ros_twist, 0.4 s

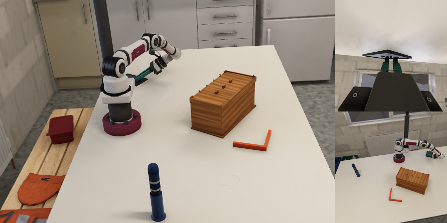R 15 460 19, -86 -12 -50, 13 -99 0, 11. Camera 363 -1603 975, -8 87 -49, 100 5 -8

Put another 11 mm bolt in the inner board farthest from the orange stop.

twist: {linear: {x: -0.001, y: 0.000, z: -0.007}, angular: {x: 0.00, y: 0.00, z: 0.00}}
gripper: {position: 0.011}
